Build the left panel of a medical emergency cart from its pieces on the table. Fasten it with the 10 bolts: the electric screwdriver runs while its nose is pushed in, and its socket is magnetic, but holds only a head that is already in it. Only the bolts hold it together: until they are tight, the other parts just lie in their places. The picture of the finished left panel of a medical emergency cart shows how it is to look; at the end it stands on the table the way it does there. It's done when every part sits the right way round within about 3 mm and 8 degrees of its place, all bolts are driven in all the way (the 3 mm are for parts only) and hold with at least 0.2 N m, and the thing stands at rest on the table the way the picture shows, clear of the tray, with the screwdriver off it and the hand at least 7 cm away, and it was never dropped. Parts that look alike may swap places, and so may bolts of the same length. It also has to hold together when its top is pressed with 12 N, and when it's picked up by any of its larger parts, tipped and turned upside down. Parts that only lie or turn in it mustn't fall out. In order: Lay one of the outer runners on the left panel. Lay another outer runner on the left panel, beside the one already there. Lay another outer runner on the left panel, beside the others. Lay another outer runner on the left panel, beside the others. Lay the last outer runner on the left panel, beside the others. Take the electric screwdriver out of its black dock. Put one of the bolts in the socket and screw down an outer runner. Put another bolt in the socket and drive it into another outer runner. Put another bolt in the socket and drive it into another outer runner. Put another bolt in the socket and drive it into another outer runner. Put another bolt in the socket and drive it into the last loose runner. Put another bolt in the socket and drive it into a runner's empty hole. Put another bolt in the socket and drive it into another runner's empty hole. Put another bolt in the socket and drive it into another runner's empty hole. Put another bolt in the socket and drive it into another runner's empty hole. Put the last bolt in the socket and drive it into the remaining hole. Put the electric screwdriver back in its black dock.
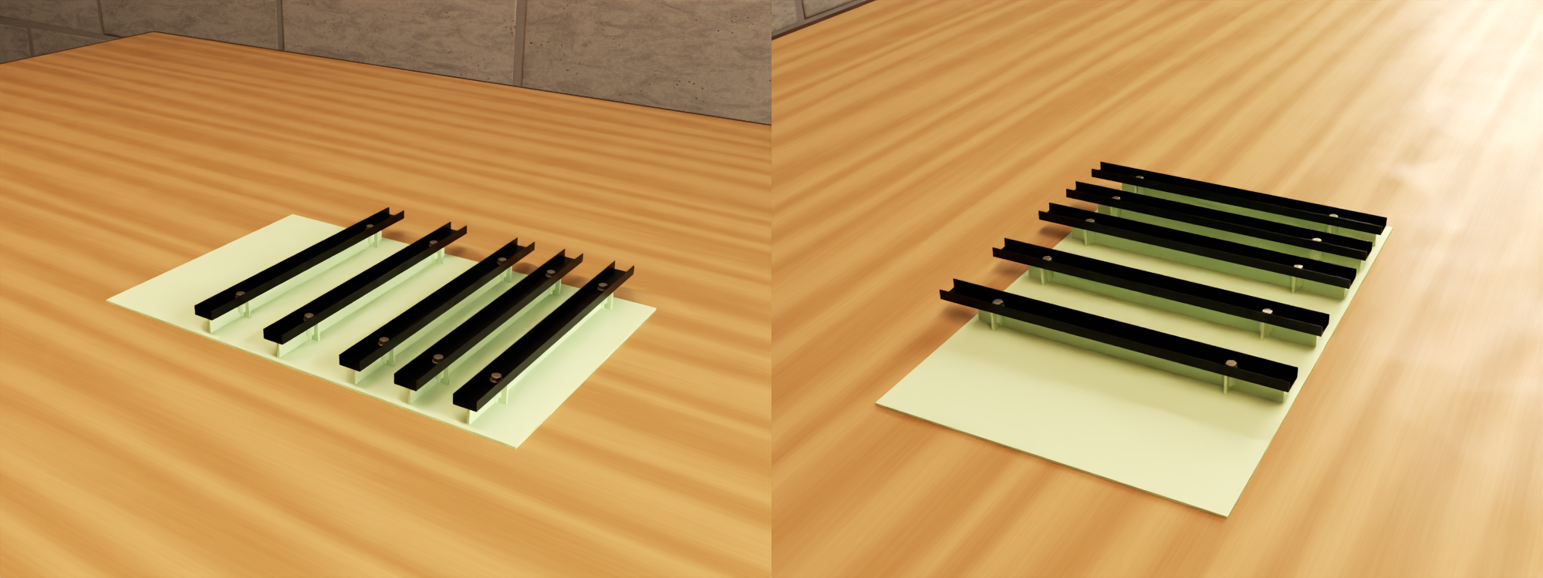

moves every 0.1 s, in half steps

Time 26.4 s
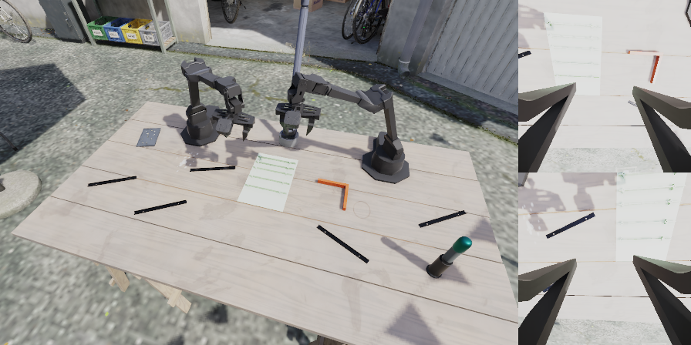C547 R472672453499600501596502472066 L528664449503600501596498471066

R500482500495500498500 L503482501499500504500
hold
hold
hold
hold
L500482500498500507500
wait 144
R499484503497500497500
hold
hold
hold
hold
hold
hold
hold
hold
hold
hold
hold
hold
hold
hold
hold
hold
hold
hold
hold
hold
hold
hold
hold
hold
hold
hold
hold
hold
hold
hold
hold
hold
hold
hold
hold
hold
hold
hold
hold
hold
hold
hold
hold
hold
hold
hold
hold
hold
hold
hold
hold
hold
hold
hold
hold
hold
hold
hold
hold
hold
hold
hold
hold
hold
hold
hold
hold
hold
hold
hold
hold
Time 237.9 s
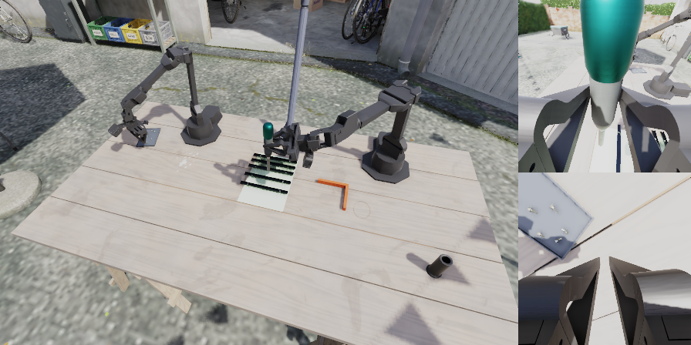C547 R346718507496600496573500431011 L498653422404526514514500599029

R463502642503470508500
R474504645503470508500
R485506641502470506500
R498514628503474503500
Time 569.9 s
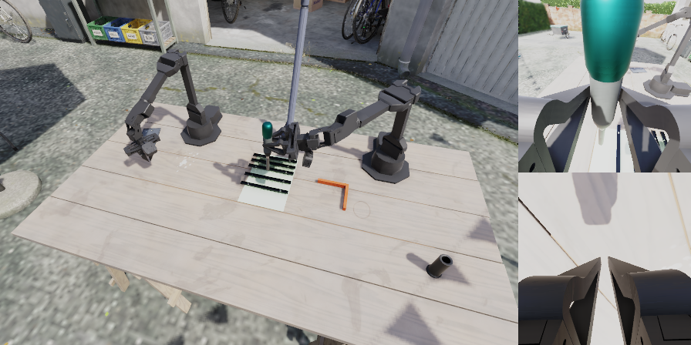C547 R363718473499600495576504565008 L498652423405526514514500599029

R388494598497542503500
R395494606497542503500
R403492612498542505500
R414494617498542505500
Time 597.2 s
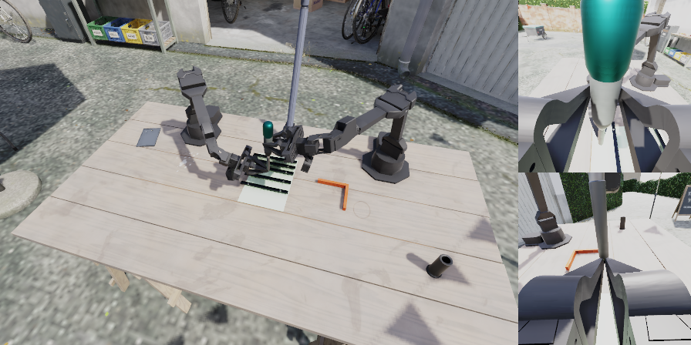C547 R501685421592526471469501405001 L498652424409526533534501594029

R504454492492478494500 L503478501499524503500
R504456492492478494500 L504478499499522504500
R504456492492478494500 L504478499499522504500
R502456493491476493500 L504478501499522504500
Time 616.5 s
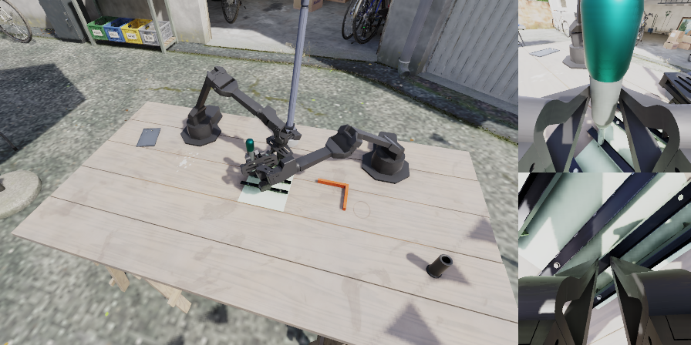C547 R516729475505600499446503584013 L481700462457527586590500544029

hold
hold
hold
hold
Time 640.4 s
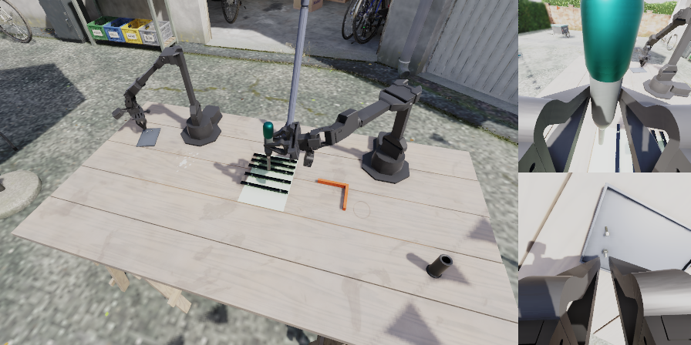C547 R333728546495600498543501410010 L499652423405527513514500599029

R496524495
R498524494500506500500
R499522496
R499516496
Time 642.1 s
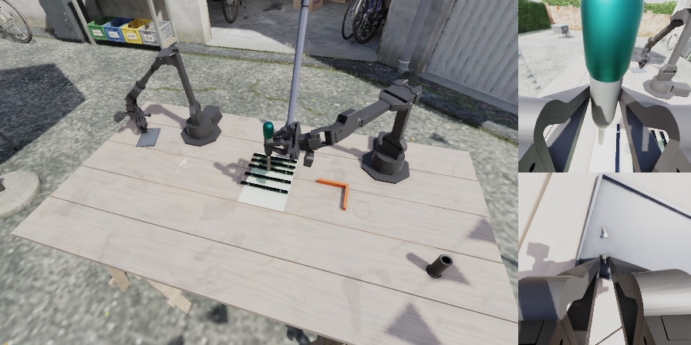C547 R332733545496600499540500409010 L499652423405527513514500599029

hold
hold
hold
hold
hold
hold
hold
hold
hold
hold
hold
R501502497500500500500
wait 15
R499498498
R491488499499500504500
R483478500500500506500
R482470498501500508500
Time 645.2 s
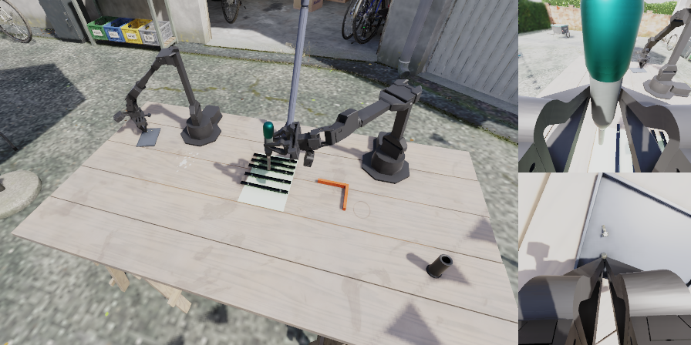C547 R332733545495600498540500408002 L499652423405527513514500599029

R482462496
R479450488499500509500
R476444474495502510500
R471442447491502510500
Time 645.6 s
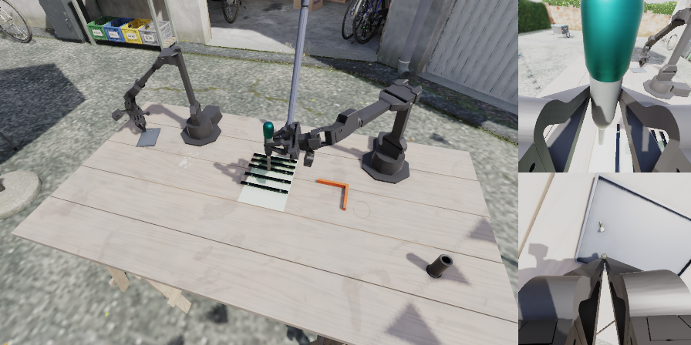C547 R332729543495600497540499408002 L499652423405527513514500599029

R467448418484504510500
R469460388479504507500
R474472365475506507500
R480478352472506504500
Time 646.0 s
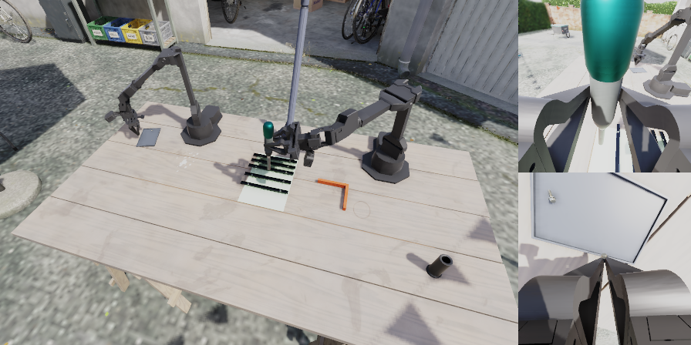C547 R329725527494599487537490408002 L499652423405527513514500599029

R487482346471508502500
R497482344470508500500
R508480345472508497500
R514478345471508495500
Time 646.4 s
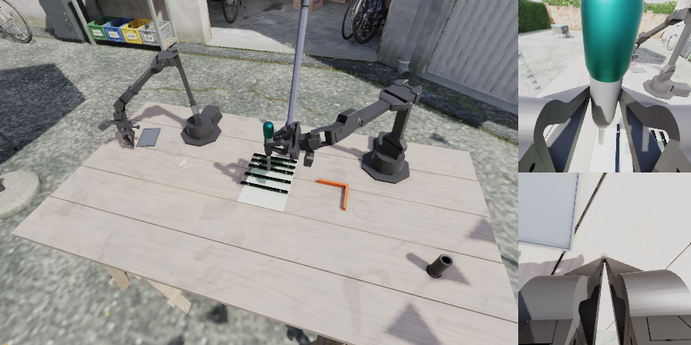C547 R331724503496596472532475409002 L499652423405527513514500599029

R521476347472508493500
R528476348471508491500
R537474350471508489500
R544474351473508488500
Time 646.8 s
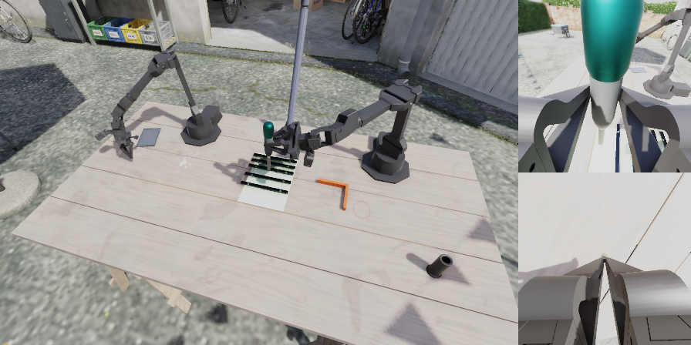C547 R337722480501591459526460412002 L499652423405527513514500599029

R551472355474508486500
R559468359475506483500
R567466363474506481500
R576464366476506479500
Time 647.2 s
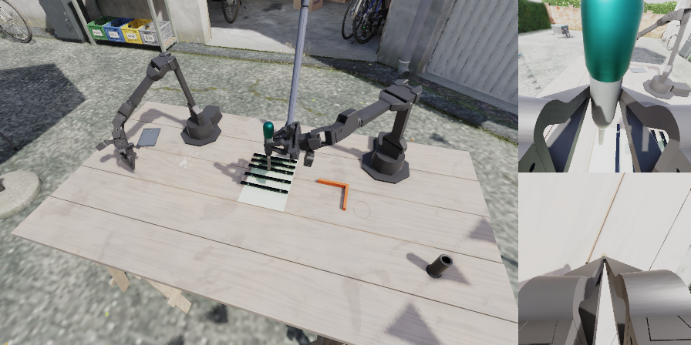C547 R348720459509585448518448417002 L499652423405527513514500599029

R584464369478506478500
R589464374479506476500
R596462380481506475500
R599462387482506472500
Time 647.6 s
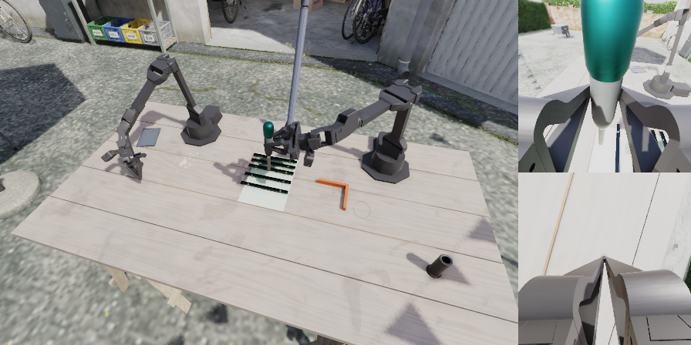C547 R363717441520578440506438421002 L499652423405527513514500599029

R606462396484506472500
R610462402486504471500
R618460408485504469500
R624458412487504469500
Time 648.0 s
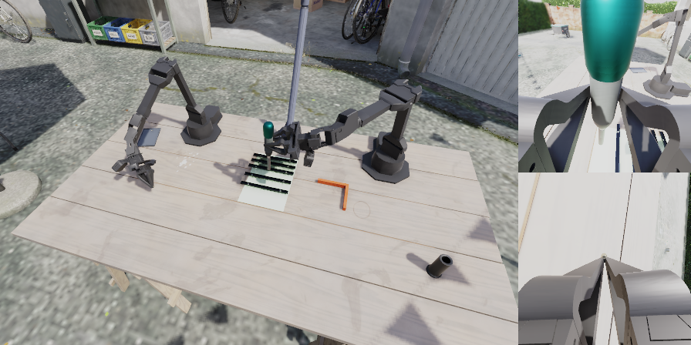C547 R382714427531570436493434425002 L499652423405527513514500599029

R630458417488504466500
R634458422492504465500
R636458429494502464500
R640456439494502464500
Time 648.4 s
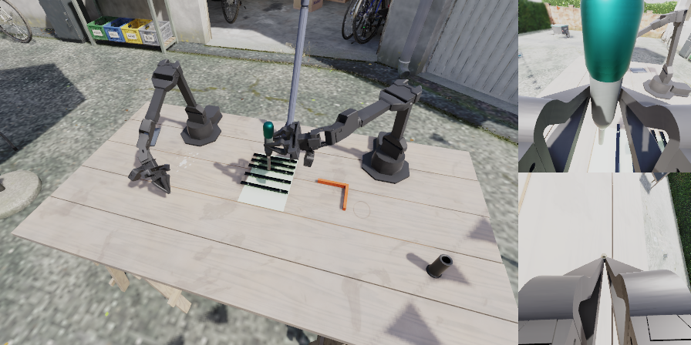C547 R403710417543562434479436426002 L499652423405527513514500599029

R640454445496502465500
R642454453498502465500
R644456458500500464500
R644458465501500461500
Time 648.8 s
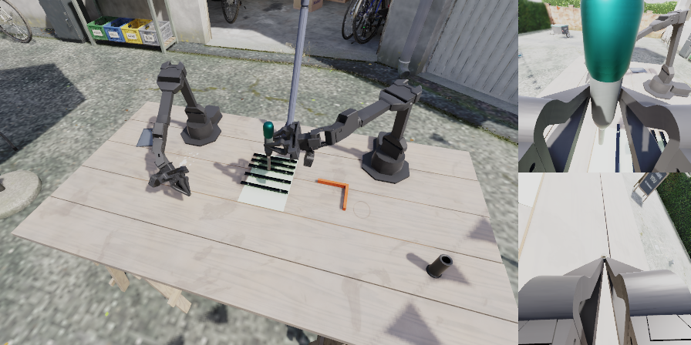C547 R426706411554554435467442425002 L499652423405527513514500599029

R644458471503500461500
R645458479506500462500
R648458487508500461500
R649458497510498463500
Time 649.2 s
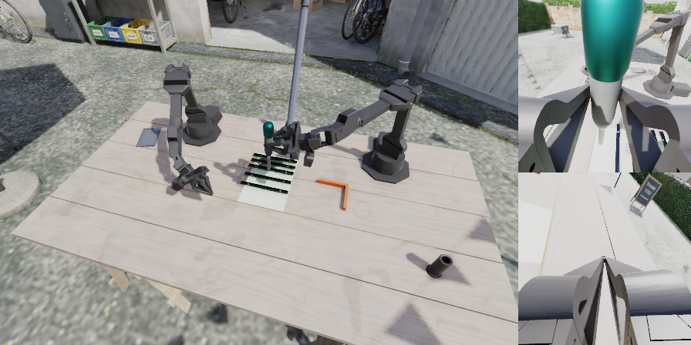C547 R449703409564545438456455422002 L499652423405527513514500599029

R649458508512498462500
R649458514514498461500
R650458518514496461500
R650458524517496462500
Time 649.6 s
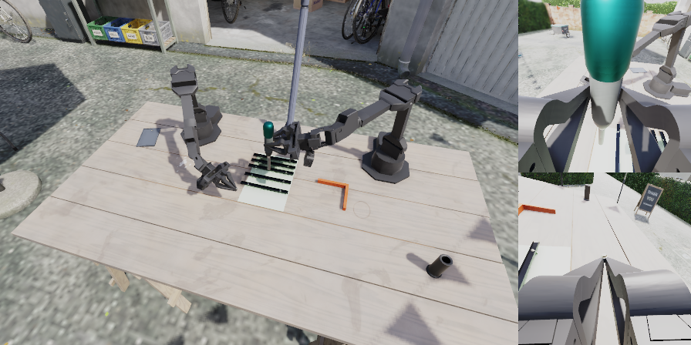C547 R472701412573538443450473418002 L499652423405527513514500599029

R646458530519496464500
R639458534520496466500
R626454534517496469500
R602438532512496473500
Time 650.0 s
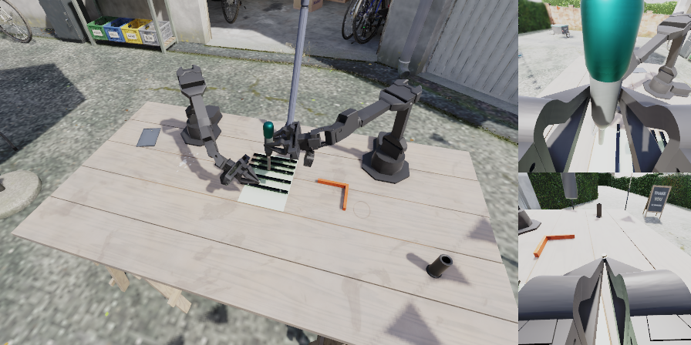C547 R493698419580532450449492414002 L499652423405527513514500599029

R577422526505498477500
R548420515500500483500
R525416506495500487500
R511416500
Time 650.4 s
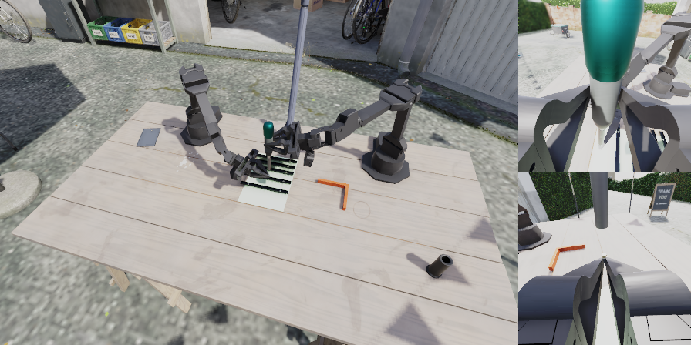C547 R501694422583529452449500414002 L499652423405527513514500599029

R505424496
R503434497
hold
hold
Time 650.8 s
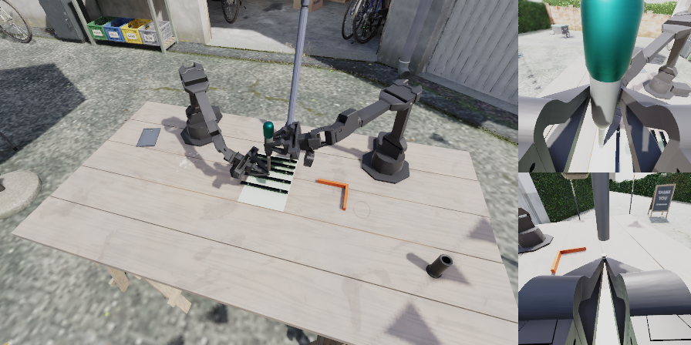C547 R501691422583529452450500414002 L499652423405527513514500599029

hold
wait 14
R500446494
R497442492
R495432491491502493500
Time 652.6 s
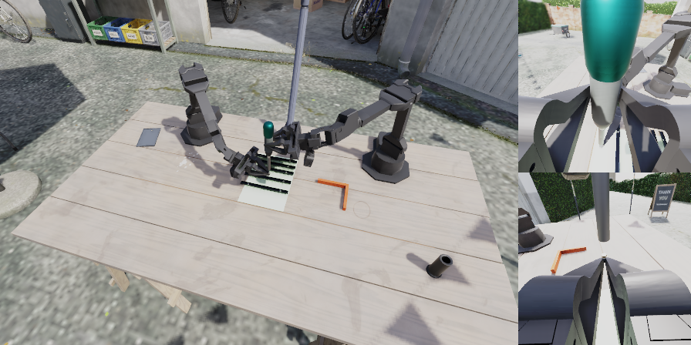C547 R501691422583529452450501414002 L499652423405527513514500599029

R493422492
R493418492
R495422491
R497428492
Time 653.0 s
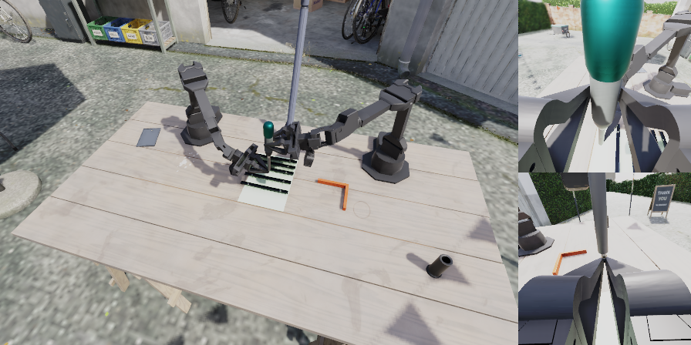C547 R501687422583528452449501414002 L499652423405527513514500599029

R497432492
hold
hold
hold
hold
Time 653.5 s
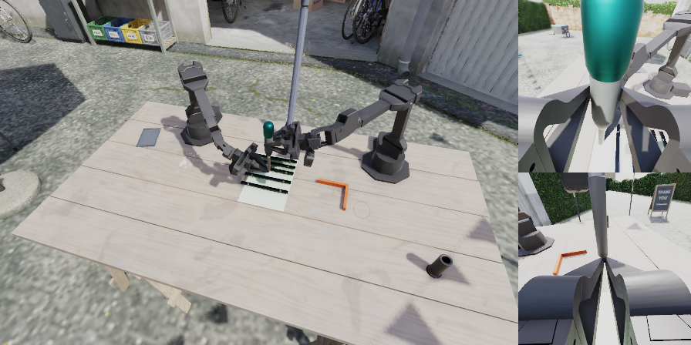C547 R501686422583529452450501414002 L499652423404527513514500599029

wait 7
R499444496 L508454504
R500450500491500493500 L507464502498498507500
R502452506492498494500 L504474501
R505452507491498493500 L506480498498498505500
R505448507 L505484496497500503500
R508440504489498491500 L505484496
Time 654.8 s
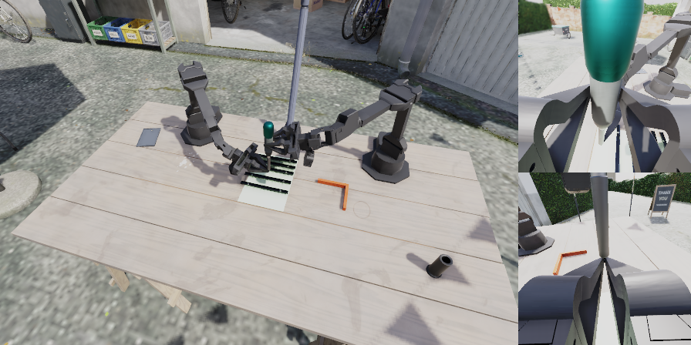C547 R501686422583528452450501414002 L499652423404526513513499599029

R506438500 L504482494
R504450494492500490500 L504476492495498504500
R503456490495500491500 L502474493495500504500
R503456490495496491500 L500474494496504506500
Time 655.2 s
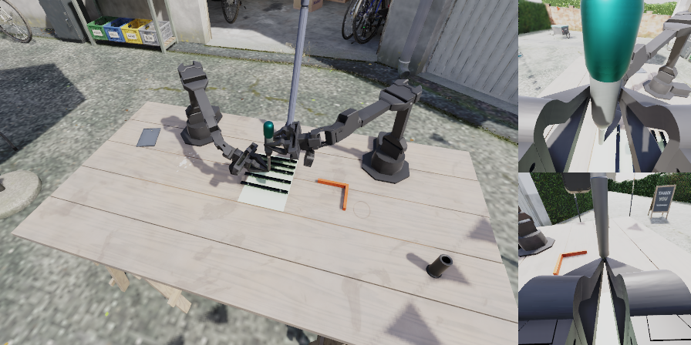C547 R501686422583528452450501413002 L499652423404526513514500599029

R503454490493492492500 L501476496496508506500
R503454490491486493500 L499476498498514505500
R503452490491482493500 L500476500498518505500
R505452490491478493500 L500476500498522505500
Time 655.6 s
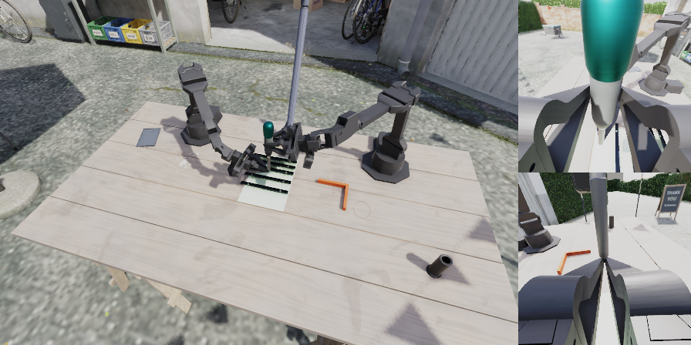C547 R501686422587528459457501410002 L499652423406526521521500598029

R503454490491476493500 L501476502498524505500
R504454492491476493500 L501476502496524506500
R504456492491478493500 L501476504496524506500
R504456492491478493500 L503476503496524506500
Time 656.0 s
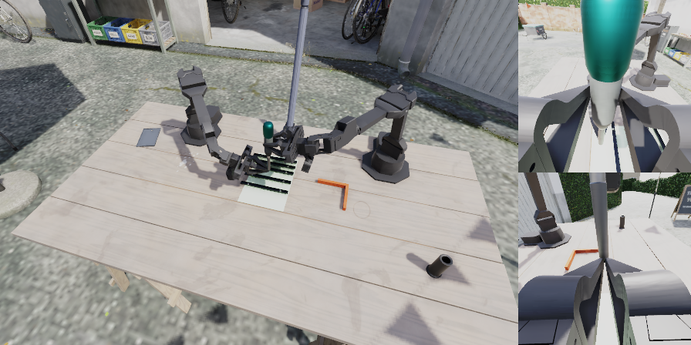C547 R501685421592527470469501405001 L499652423409526533534500594029

R504456492492478494500 L503476501498522505500
R502456493494478494500 L503474501498522505500
R502458493492478494500 L503474501499522504500
R502458493491476493500 L503474501499522504500
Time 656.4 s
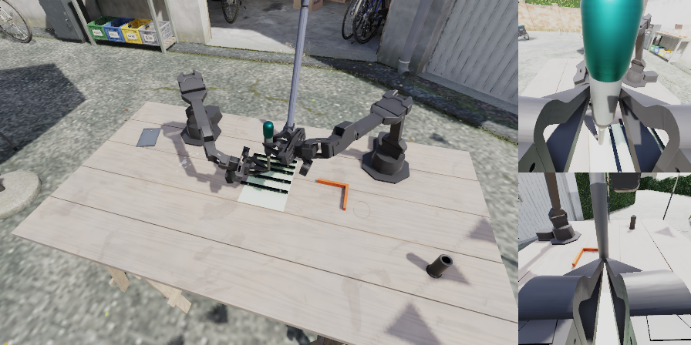C547 R501685421595526482481500402002 L499652424414526544546500589029

R504460492491476493500 L504476501499522504500
R502458493494478494500 L503476501498524505500
R502458493494478494500 L503476503498524505500
R502458493492478494500 L505474502498524505500
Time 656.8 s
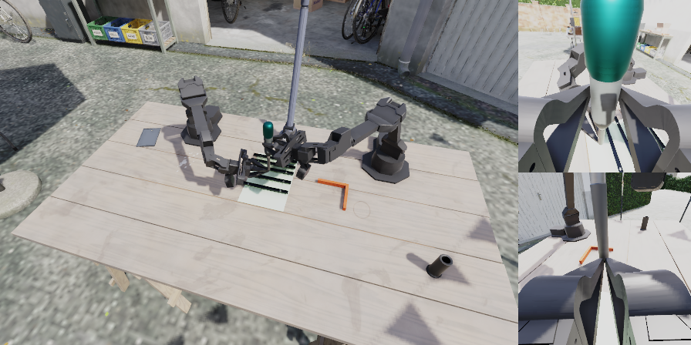C547 R502685421596526494494500400001 L499652424421526555557500582029

R504458494492476494500 L505476502498522505500
R502458495492476494500 L505476502499522504500
R502458495494478494500 L506476504499522504500
R501458496493482492500 L506476504498518505500
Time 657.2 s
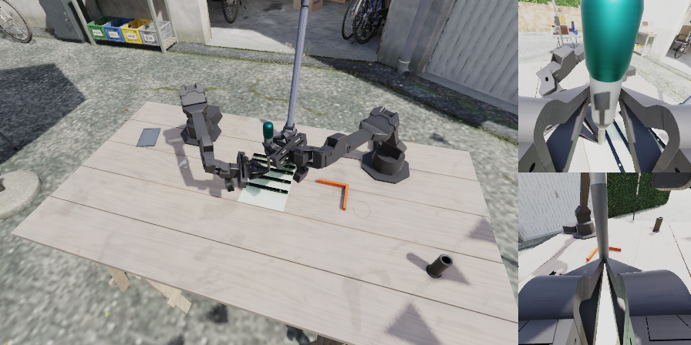C547 R502685421596526507507500400001 L499652425428526565567499574029

R501456497491488493500 L506472506498514505500
R503446501 L510464511496506508500
R503442503489500493500 L511460513494500508500
R501442504489504493500 L510460511
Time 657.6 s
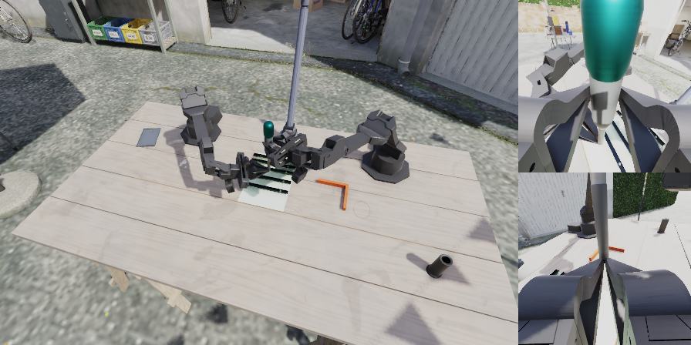C547 R502684422596525510511499401001 L499652425430526567569500572029

R501446504491506493500 L510458511496496508500
R499454503492504494500 L510456509
R498458501492504494500 L510454509497498510500
R498456501492502494500
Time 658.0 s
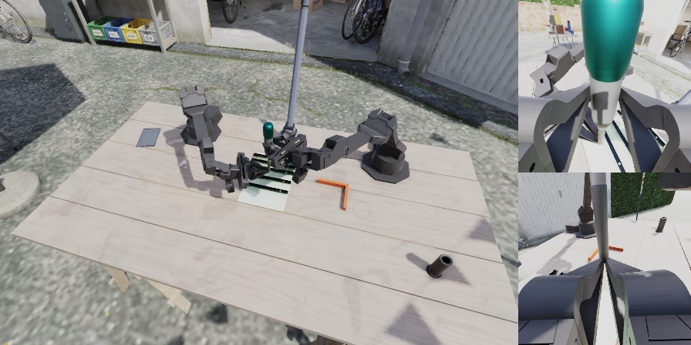C547 R502685421596525508509500400001 L499653425430526566568499573029

hold
hold
hold
hold
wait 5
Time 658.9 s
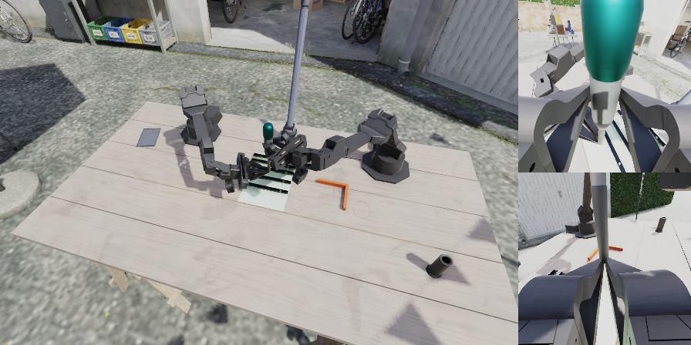C547 R502685421596525508509500400001 L499653425429526566568498573029

R496454501492500494514
R496454501492500494512
hold
R498454501
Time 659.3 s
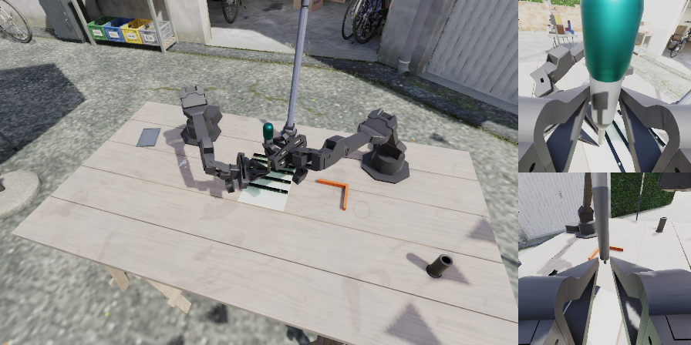C547 R502685422596525509509500400013 L499653425429526566568498573029

hold
hold
hold
hold
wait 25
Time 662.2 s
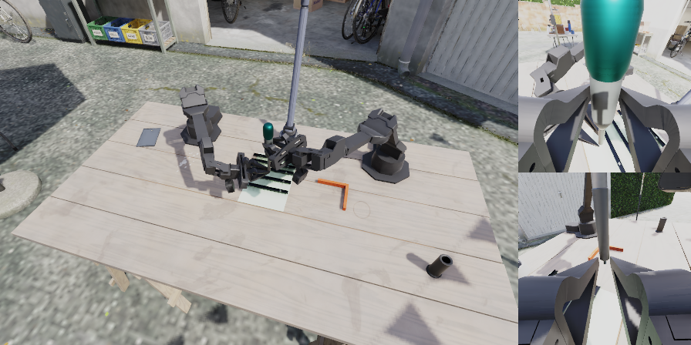C547 R502685422596525509509500400013 L499653425429526566568498573029

hold
hold
hold
hold
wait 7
